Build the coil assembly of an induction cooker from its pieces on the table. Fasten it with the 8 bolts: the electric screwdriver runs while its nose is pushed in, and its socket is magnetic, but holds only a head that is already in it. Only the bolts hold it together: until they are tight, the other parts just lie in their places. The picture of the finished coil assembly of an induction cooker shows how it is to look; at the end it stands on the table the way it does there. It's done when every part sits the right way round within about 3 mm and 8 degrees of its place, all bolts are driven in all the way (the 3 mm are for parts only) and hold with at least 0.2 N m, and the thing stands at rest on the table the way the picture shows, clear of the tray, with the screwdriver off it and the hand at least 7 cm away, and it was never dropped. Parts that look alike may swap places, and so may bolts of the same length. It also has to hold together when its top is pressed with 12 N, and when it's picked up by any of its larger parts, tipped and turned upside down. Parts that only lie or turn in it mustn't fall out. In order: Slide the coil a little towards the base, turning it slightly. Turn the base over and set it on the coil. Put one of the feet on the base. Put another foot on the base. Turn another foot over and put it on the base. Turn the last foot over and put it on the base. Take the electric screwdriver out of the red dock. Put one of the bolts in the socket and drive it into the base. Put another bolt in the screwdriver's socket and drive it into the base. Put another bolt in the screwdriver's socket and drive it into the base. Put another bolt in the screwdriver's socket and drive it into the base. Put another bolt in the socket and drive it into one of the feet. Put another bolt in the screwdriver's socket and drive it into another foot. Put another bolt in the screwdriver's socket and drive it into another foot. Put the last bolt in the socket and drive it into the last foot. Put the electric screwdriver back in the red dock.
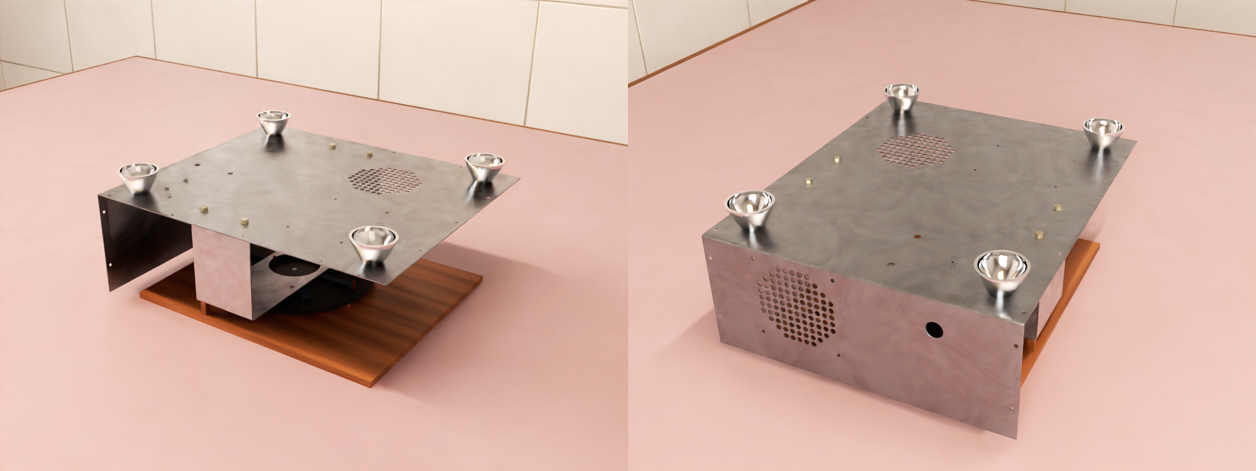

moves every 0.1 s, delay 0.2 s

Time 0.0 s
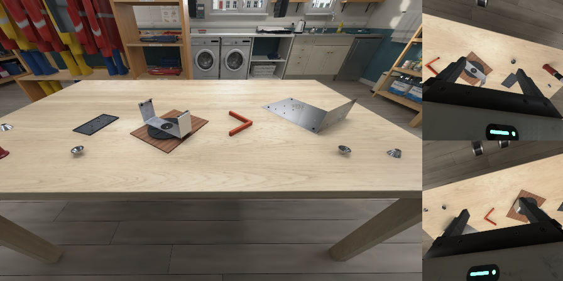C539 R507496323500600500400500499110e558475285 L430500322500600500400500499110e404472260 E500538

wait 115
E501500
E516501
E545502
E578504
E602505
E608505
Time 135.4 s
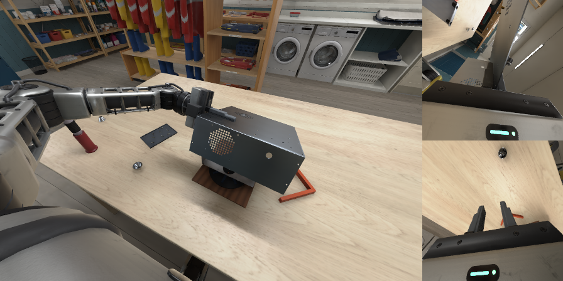C545 R621558266507599515420515441033e620524188 L512561333588506453522408531001e406541319 E525545

R504527484494503503500 L481535495513502490500
R502522487495503503500 L486535494510501492500
R502517490496502502500 L490532494507501493500
R502512493 L494527496505501495500
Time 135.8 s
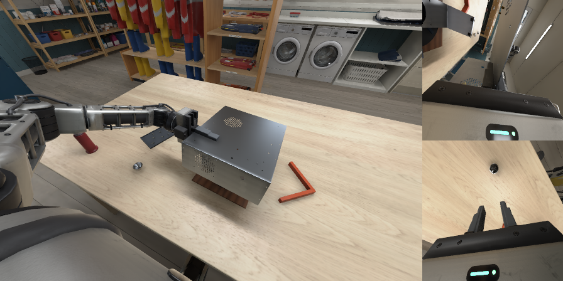C545 R623572259502600504416504445033e619528185 L502577331587503451508401508001e403547315 E525545

R501507496499501500500 L496521497503500497500
L498515499
R500500499 L500511499500500498500
L501507500
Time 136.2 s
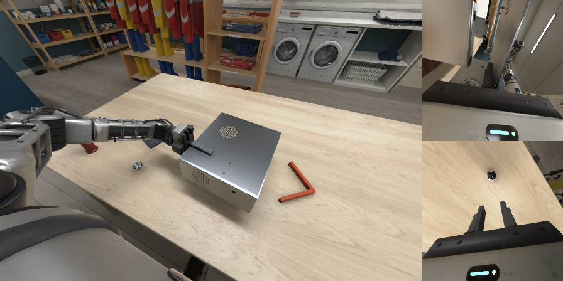C545 R624577255500600500415500447033e618529183 L498590330587502451503400500001e405552314 E525545

L500504500
L500501500
hold
hold
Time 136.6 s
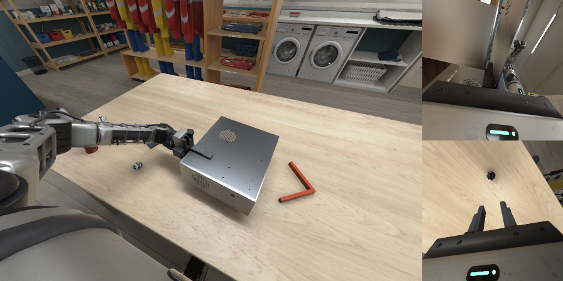C545 R624577255500600500415500447033e618529183 L498594330587502451502400500001e406554314 E525545

hold
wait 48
L501500500
L501502500500500497500
L501503500500500496500
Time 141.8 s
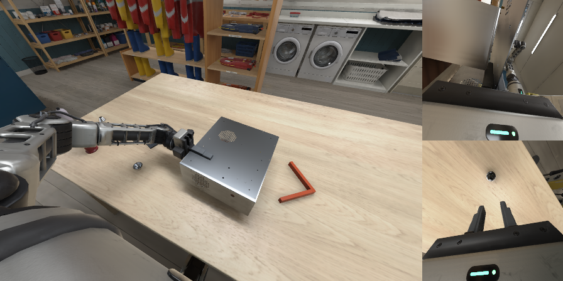C545 R624577255500600500415500447033e618529183 L498594330587502451503400500001e406554314 E525545

L501503501
L500503500500499497500
L500502499
hold
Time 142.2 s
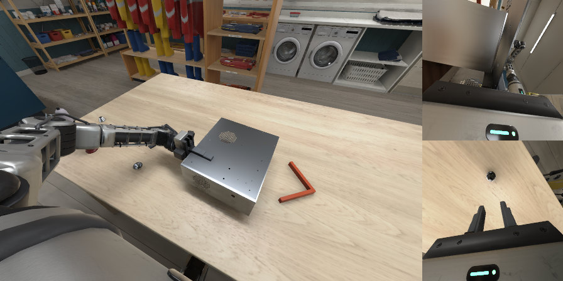C545 R624577255500600500415500447033e618529183 L499596330587501451501400500001e408556315 E525545

L501499499
hold
hold
L500498500
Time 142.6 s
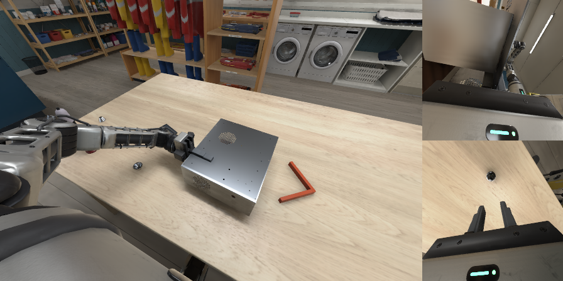C545 R624577255500600500415500447033e618529183 L499597330588500452500400500001e408557314 E525545

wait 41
L500498500500500498515
hold
hold
hold
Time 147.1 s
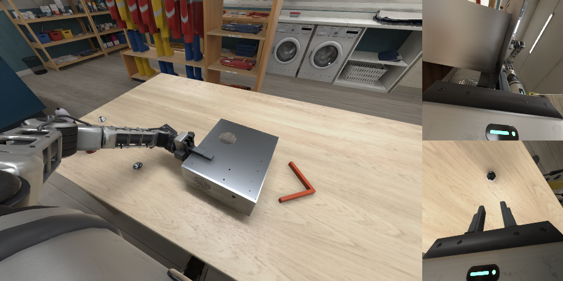C545 R624577255500600500415500447033e618529184 L499597330587499452499400500016e408557315 E525545

hold
hold
hold
hold
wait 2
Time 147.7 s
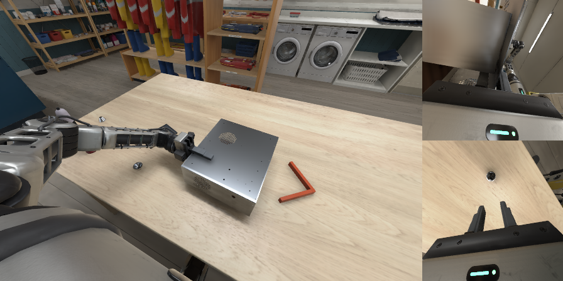C545 R624577255500600500415500447033e618529184 L499597330588499452498400500016e408557314 E525545

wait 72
E486504
E459512
E429521
E413526
E418525
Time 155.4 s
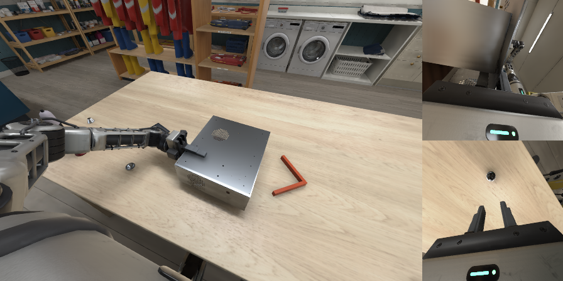C547 R621577267500600500420500440033e622529195 L490597330592499460498400500016e401557306 E520547

E444517
hold
hold
hold
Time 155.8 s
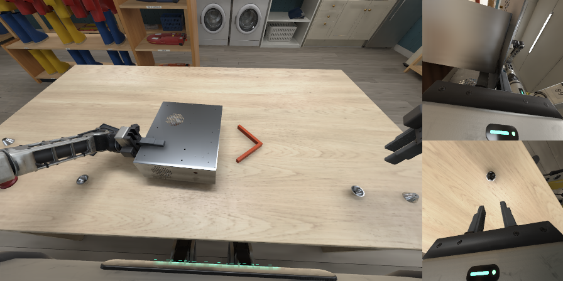C552 R604575306500600500443500418033e628527238 L460595324600499491498400499016e383555273 E501552

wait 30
L499500500
L496501500
L490501500
L483500501
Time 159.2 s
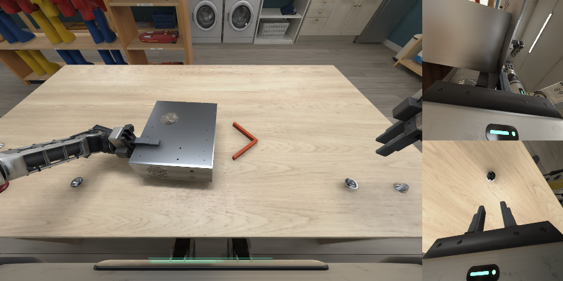C553 R603575308500600500445500417033e628527241 L458595323600499493498400499016e383555271 E500552

L477500502e497495501
L471500502
R500500500500499500500 L467500501501501500500
R500500500499498500500 L465499500502501501500
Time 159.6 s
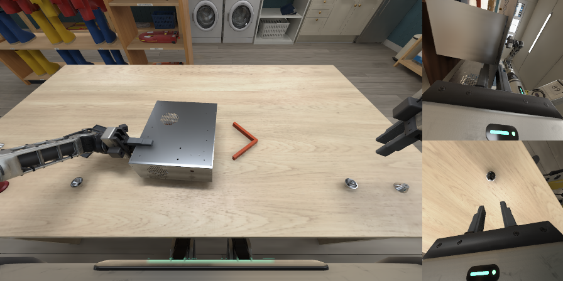C553 R603575308500600500445500417033e628527241 L451595324600499493498400499016e382554271 E500552

R501501499498495501500 L465498499505501503500
R503502498497488502500 L463497498510501507500
R505503497495481503500 L462496496516502511500
R506504496493474504500 L462495492523504515500
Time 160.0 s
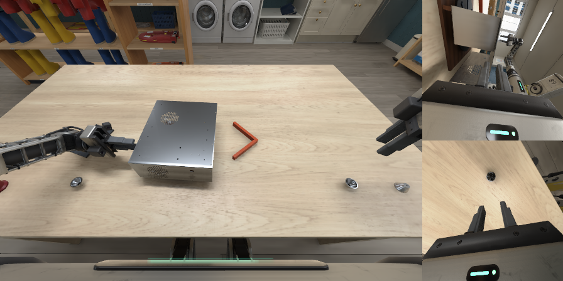C553 R603575308500600499448499414033e628527241 L436594324600501492501400495016e380552269 E500552

R506506495492469505520 L463495489527506518538
R506508494492467507500 L466496486529508520500
R506509494491466508500 L470498485529511521500
R506511495492466509500 L473499485528514521500
